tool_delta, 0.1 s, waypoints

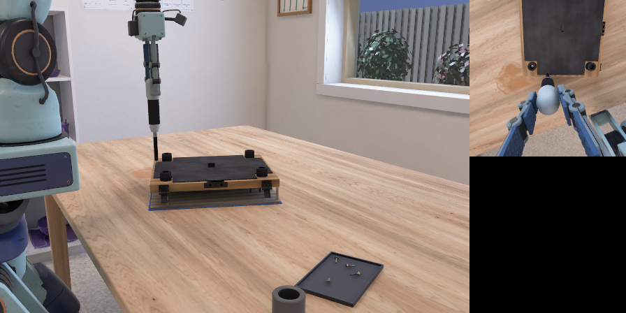R -214 102 1207, 1 100 0, 38 0 -92, 36. Base. Camera 375, 0 24 97, 100 1 0

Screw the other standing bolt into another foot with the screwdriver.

R499501502500499501490 B500500500
